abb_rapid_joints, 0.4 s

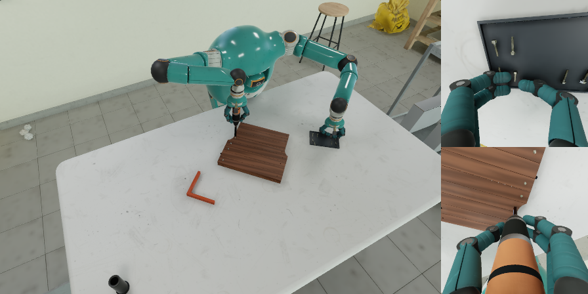R joints 144 92 -101 138 -69 80 10, 355 -225 171, 1 1 -100, -48 -88 -1, 26, tips 0 -22 145, 12 21 146, -12 20 146. L joints 93 62 -68 94 -103 93 -79, 545 248 4, 0 19 -98, -68 -72 -13, 10, tips 0 15 129, 12 -13 131, -12 -13 130. Torso joints 373. Base. Camera 1151 -687 1065, -58 27 -77, 44 90 -1
T_ROB_R: MoveAbsJ [143.7,92.0,-101.2,137.9,-69.3,79.8,9.5], vmax, fine, tool0;
T_ROB_R: g_MoveTo 25.6;
T_ROB_R: Set_thumb [0.0,-22.1,145.1];
T_ROB_R: Set_index [11.5,21.3,146.0];
T_ROB_R: Set_middle [-11.5,20.0,145.8];
T_ROB_L: MoveAbsJ [93.2,61.5,-67.7,94.4,-103.1,93.1,-79.1], vmax, fine, tool0;
T_ROB_L: g_MoveTo 10.5;
T_ROB_L: Set_thumb [0.0,14.5,129.1];
T_ROB_L: Set_index [11.5,-13.1,130.5];
T_ROB_L: Set_middle [-11.5,-13.0,130.3];
Set_torso [373.2];
Set_base [0.0,0.0,0.0];

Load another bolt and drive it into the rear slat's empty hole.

T_ROB_R: g_MoveTo 10.4;
T_ROB_R: Set_thumb [0.0,-6.9,139.0];
T_ROB_R: Set_index [11.5,6.3,141.0];
T_ROB_R: Set_middle [-11.5,9.3,142.0];
T_ROB_L: MoveAbsJ [93.0,61.3,-67.9,94.3,-103.3,92.9,-79.0], vmax, fine, tool0;
T_ROB_L: g_MoveTo 7.2;
T_ROB_L: Set_thumb [0.0,12.3,131.1];
T_ROB_L: Set_index [11.5,-9.1,130.5];
T_ROB_L: Set_middle [-11.5,-9.0,130.3];
